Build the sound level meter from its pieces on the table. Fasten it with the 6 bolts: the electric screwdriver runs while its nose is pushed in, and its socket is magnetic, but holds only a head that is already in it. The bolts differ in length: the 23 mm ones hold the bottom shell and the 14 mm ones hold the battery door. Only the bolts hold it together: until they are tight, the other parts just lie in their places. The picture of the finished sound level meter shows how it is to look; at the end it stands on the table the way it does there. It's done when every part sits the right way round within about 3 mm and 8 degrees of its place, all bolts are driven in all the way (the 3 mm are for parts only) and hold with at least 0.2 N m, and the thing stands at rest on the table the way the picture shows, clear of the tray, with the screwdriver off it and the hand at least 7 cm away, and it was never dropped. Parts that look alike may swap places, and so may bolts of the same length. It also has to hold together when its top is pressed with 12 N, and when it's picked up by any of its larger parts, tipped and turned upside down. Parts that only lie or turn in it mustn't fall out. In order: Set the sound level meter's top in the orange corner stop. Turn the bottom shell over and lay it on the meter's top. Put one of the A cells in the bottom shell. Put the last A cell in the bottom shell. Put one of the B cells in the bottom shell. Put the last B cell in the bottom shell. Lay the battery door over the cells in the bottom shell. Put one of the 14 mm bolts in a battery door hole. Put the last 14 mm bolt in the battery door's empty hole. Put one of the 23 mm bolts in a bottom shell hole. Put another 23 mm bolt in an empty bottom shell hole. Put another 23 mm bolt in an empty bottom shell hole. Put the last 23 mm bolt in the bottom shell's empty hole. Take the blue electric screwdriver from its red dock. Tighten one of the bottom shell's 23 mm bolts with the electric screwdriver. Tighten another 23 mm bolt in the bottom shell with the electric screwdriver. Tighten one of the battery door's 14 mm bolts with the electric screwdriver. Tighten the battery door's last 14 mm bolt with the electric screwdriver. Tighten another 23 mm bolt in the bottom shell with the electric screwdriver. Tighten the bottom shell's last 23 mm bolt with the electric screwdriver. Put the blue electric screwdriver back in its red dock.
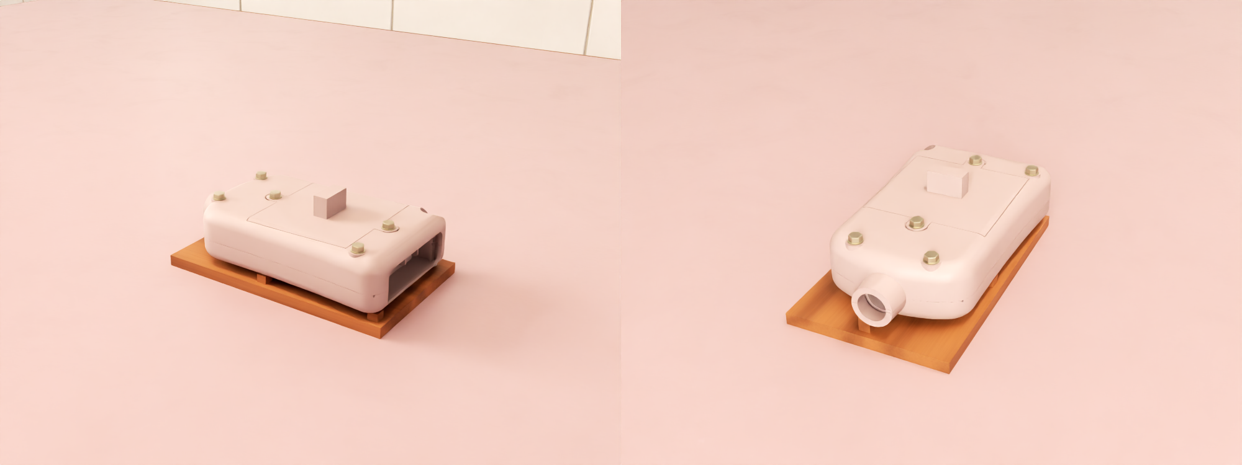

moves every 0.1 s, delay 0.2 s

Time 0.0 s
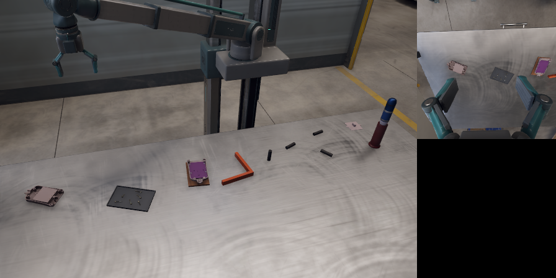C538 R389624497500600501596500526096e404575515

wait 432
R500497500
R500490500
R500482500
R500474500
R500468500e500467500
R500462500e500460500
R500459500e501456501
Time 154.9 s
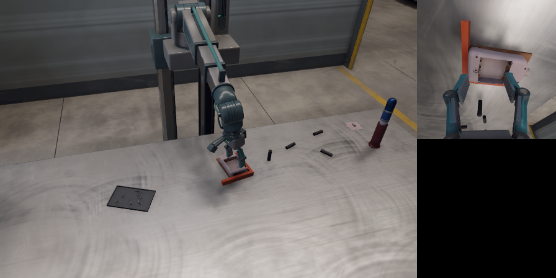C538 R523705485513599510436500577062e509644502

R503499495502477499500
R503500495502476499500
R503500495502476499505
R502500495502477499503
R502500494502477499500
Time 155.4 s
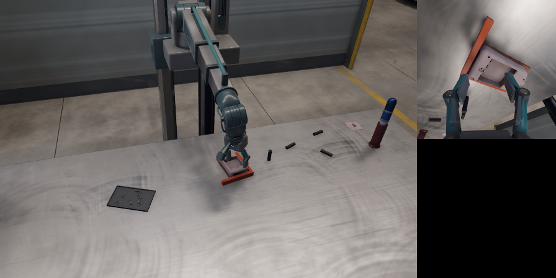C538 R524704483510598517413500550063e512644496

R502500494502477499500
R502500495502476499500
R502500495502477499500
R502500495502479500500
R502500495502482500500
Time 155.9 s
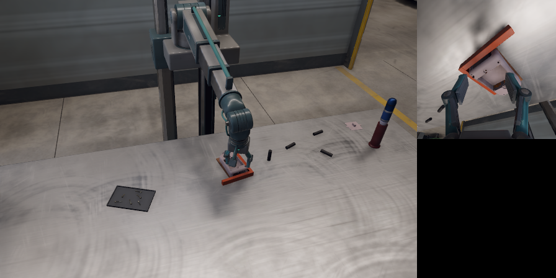C538 R524704481504597522401501516065e516645491

R501501497501487500500
hold
hold
R500500500
hold
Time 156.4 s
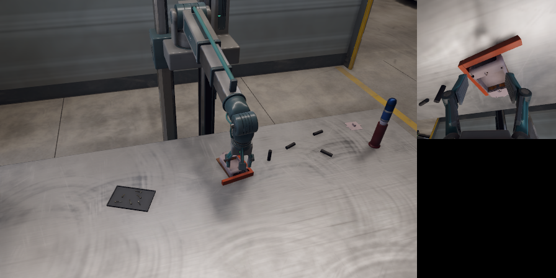C538 R524704479501597524400501499065e518645488

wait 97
R500499500
R502492502500499500500
R506483504
R518476512499497500500
R531474520498496500500
R544480529497494500500
R550487535496493500500
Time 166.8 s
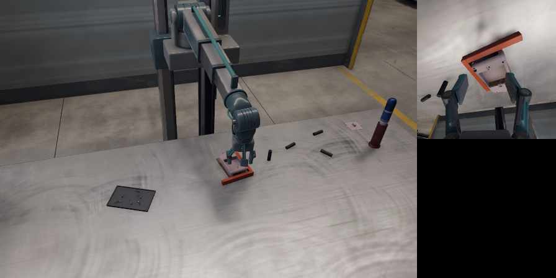C538 R528699481500597523400501497065e523639492

R553494538496492500500
R553498539496492499500
R553500539497492499500
R553502539497492499503
R554503539496492499500
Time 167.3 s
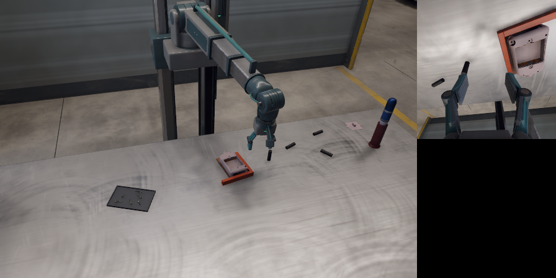C538 R549694497498598518401500486065e542635510

R554503540496492499500
R554502539496492499500
R554500539497493498496
R554500538497493498500
R555500539497492498495
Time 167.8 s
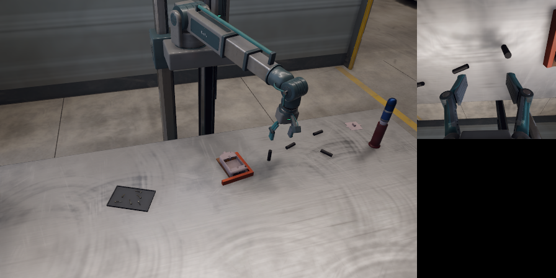C538 R572695514497599511403500474068e562636528

R554501539497492499500
R553502539497492498500
R551504537497493498500
R549506536497493498500
R547508532497493498500
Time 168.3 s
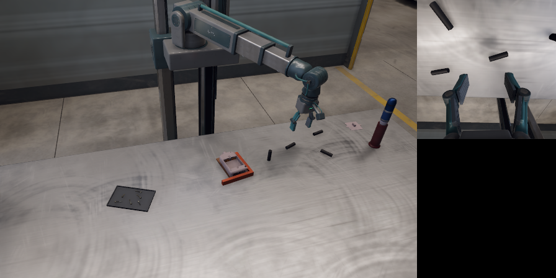C538 R595696531498600506407500463063e581636545

R545509530497493498500
R541513527497494498500
R537517524498495498500
R527522518499496499500
R517525511
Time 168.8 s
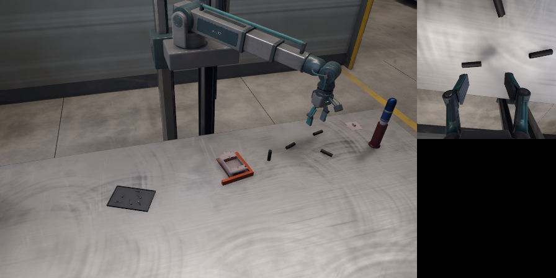C538 R614700545499600501411500454063e597640558

R508519506
R503511502
hold
hold
R500500500
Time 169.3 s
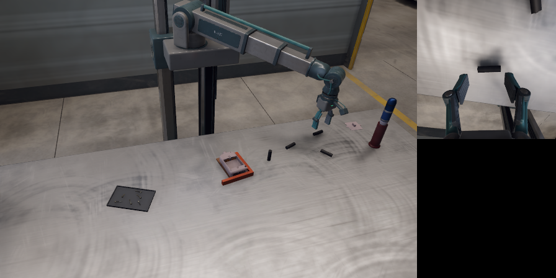C538 R620708549500600501413500452063e601646561

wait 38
R499504500
R497512498499500500500
R495518497
R496520498
R497516499
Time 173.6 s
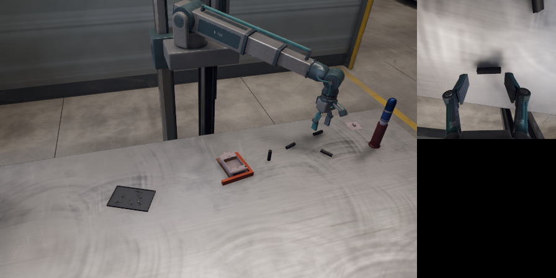C538 R619711548500600500413500452063e600649561

hold
hold
hold
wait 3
R500500500500500499490
hold
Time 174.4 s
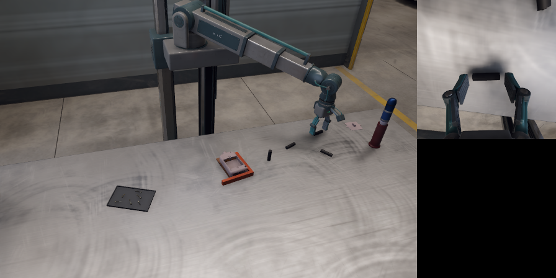C538 R619715548500600500413500452063e599652561

hold
hold
R500500500500500500460
R500500500500500500460
R500500500500500500490
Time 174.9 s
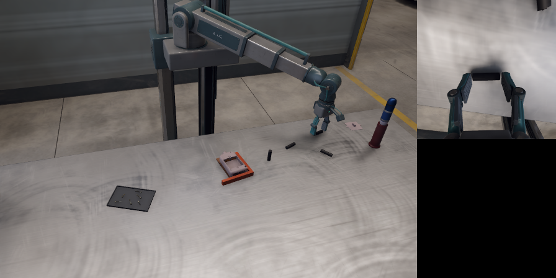C538 R619715548501600500413501452049e599652561

R500500500500500500490
R500500500500500500490
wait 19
R500499500
R500491500
R498480500500501500500
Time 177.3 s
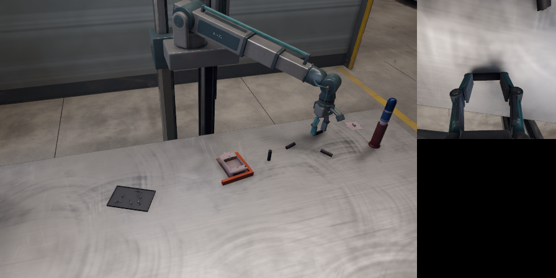C538 R619715548501600500413501452048e599652561

R489470494500505500500
R476466487500510500500
R462471478501516500500
R453479472501521499500
R449488470501523499500
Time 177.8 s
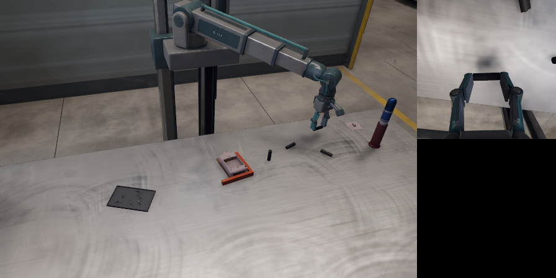C538 R614705545501600500409501458048e593642558

R448492469500524499500
R448494470500524499500
R447494470499524499500
R447494470499523499500
R448494471499523499500
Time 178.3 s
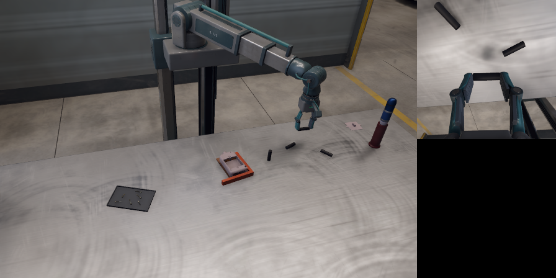C538 R593700532503600500400503491048e571639547

R448494472500524499500
R448495472500524499500
R447494471500524500500
R447494471499523500500
R447494470499524500500
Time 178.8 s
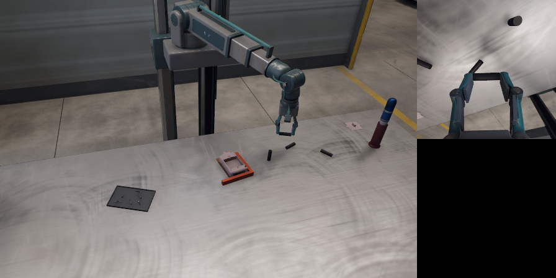C538 R570697519505600499404505527048e551636538

R448495470499524499500
R449496469499524499500
R449497468499523499500
R449497468499523500500
R449497469499524500500
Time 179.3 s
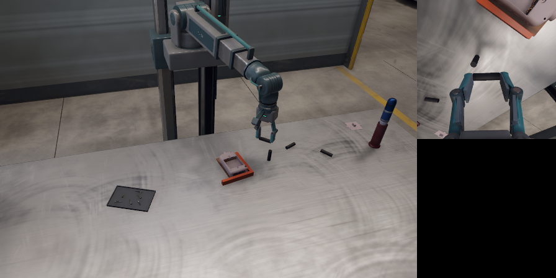C538 R548695506505600496419507559048e532635528

R448497469499524500500
R448499470499524500500
R450507471499522500500
R456516474499520500500
R470525482499513500500
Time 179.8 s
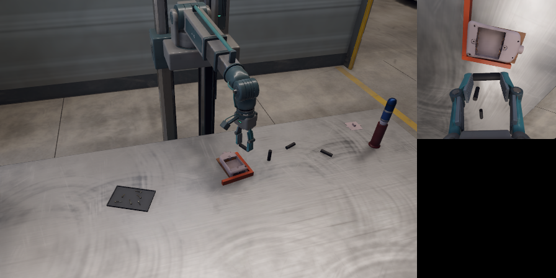C538 R526694492504600493445508583048e514634518

R484528491499507500500
R495522498
hold
hold
R500500500
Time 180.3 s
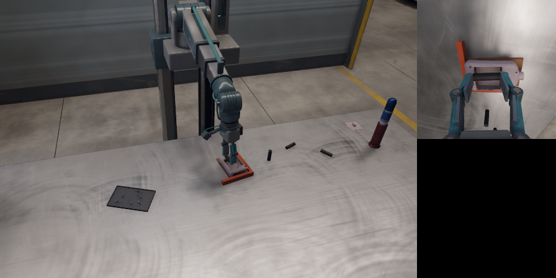C538 R517704486504600492459509591048e508642514

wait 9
R500501500
R499503499499499500500
R499505498499498499500
R499506499
R499507499
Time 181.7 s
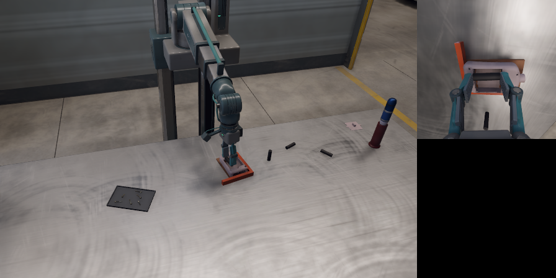C538 R516705486504600491458510590048e507643514

R500506500499500500500
R500505501
R500503502
R499502502
R499501502
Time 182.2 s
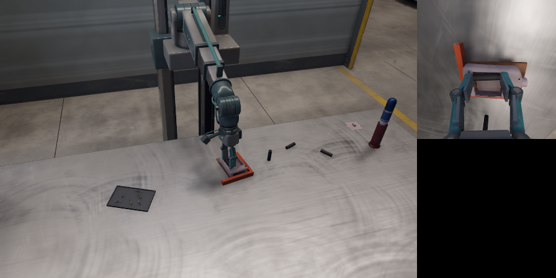C538 R516707486504599490457511590048e507645515

R499501502501500501500
R500501501504500502500
R500501500506500503500
R500502499508500503500
R500502499507500503500
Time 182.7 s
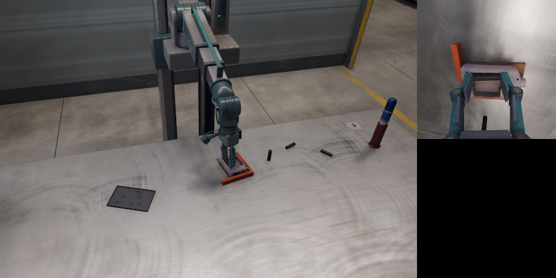C538 R516707487503600493457507590048e508645513

R500503500
R500502501
R500503502
hold
R500503502
hold
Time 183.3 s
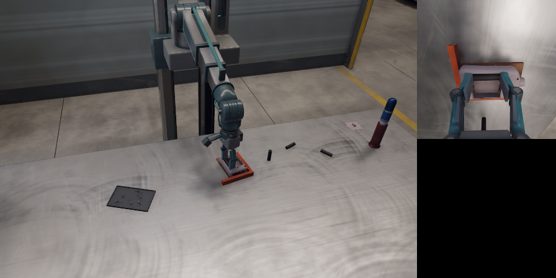C538 R516708486500600499457501590048e509646510

hold
hold
hold
hold
R500503502501500500514
R500503502501500500512
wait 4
R500500500
R500495500
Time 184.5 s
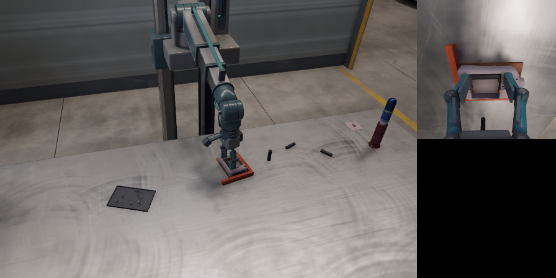C538 R516709487500600500457500590060e509647510

R500489499500500500505
R500483499
R500483498
R500488499500500500497
hold
R500498500
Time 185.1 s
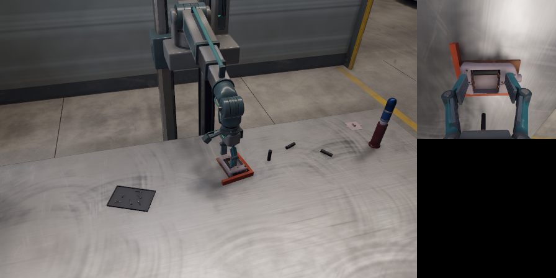C538 R516703486500600500457500590065e509642510

hold
hold
hold
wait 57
R502495500
R504486501500499500500
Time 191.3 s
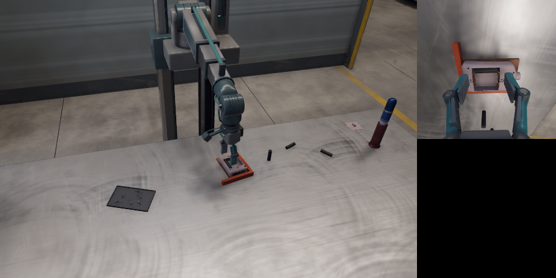C538 R516702486500600500457500590062e509641510

R515477504500498500500
R531473508500496500500
R546477512500495500500
R556485514500494500500
R560494516500494500500
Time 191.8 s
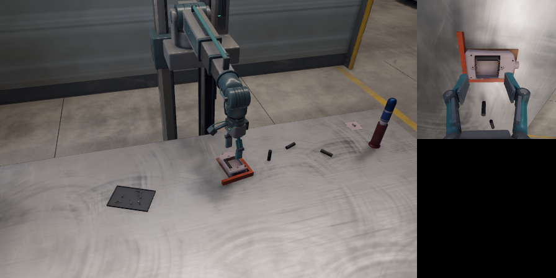C538 R525694489500600500453500588062e517634512

R562500516500493500500
R563502517500493500500
R563503517500493499500
R563503518501493499500
R563503518501493499500
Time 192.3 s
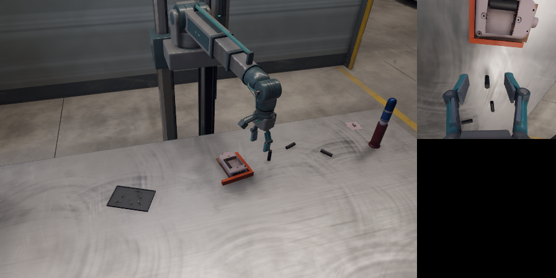C538 R551693496499600499445500583062e539633518

R563503518501493500500
R563504517500493500500
R563504516500493500500
R563504516500493499500
R562503515500493499500
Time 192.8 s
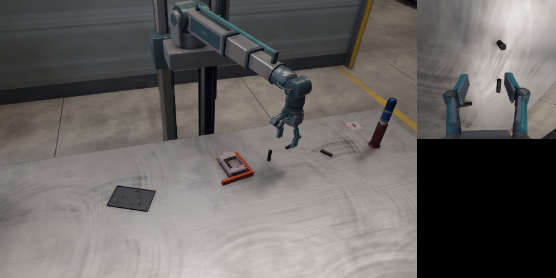C538 R578694504499600500436500577062e563635523

R560504514500493499500
R557506513500493499500
R554510513500494500500
R549514513500495500500
R544519512500495500500
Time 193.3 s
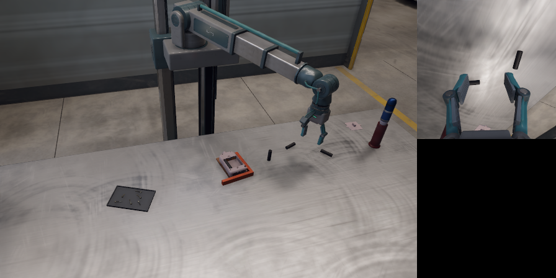C538 R603697510499600499429500570062e586637528

R534523510
R523525506501497499500
R512522503
hold
R501505500
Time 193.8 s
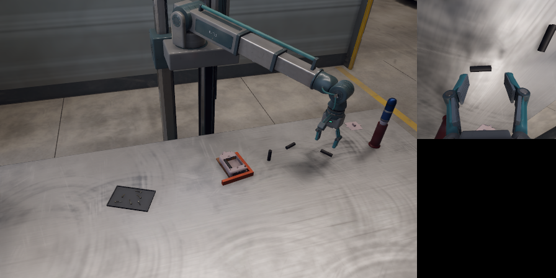C538 R617706514499600500425500566062e599645530

hold
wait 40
R501501499
R503506498
R505511496
R506515496
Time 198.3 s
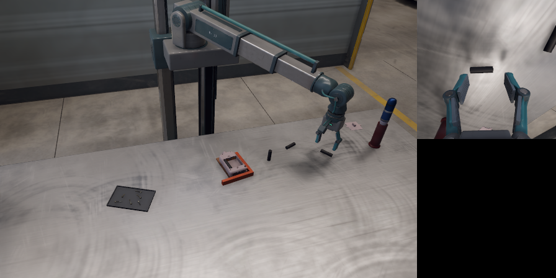C538 R617708514500600500425500566062e599647529

R505515496
R503514498499500500500
R500512499
hold
hold
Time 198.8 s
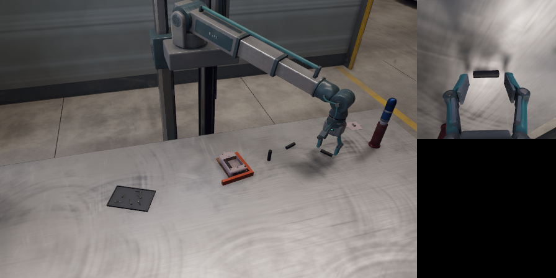C538 R619714513500600500425500566062e601652528

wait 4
R500500500500500500491
hold
hold
hold
R500500500500500500460
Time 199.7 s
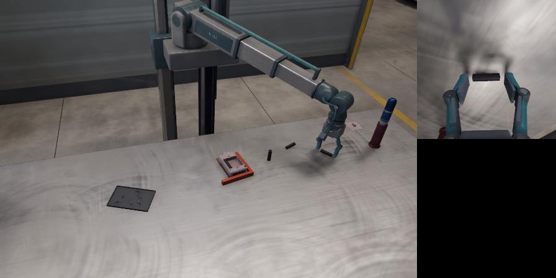C538 R619715513500600499425500566054e601653528

R500500500500500500460
R500500500500500500490
R500500500500500500490
R500500500500500500490
hold
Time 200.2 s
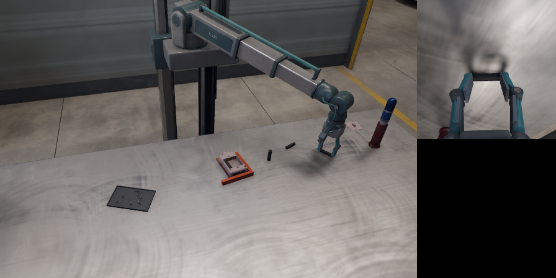C538 R619715513500600499425500566048e601653528

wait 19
R500495500
R500486500
R494475498
R483467496501502501500
R467467493501504501500
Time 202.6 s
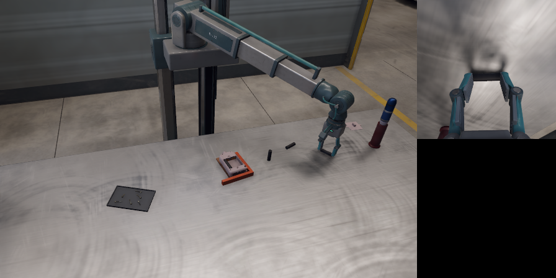C538 R619712513500600499425500566048e601649528

R452474489501506501500
R442482487501507501500
R438488485501507501500
R438491485501507501500
R438492484501508502500
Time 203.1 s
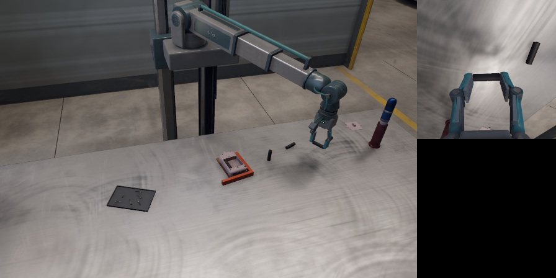C538 R602701508499600501430499571048e583640524

R437493484501508502500
R437494485501508502500
R436494486501507501500
R437493486502507501500
R437492485502507501500
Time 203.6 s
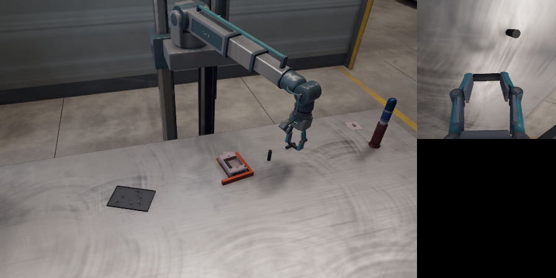C538 R575698501498600503438496579048e559637519

R437492484501508502500
R436492484501508502500
R436493485501508502500
R436495485502507501500
R436498485501507501500
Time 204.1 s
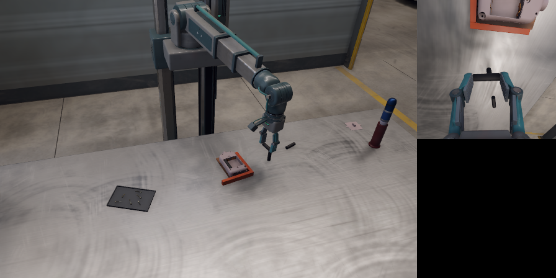C538 R548694495497600505448494585048e536634512

R439505486501507501500
R445515488501507501500
R459523492501505501500
R477528496
R492524499
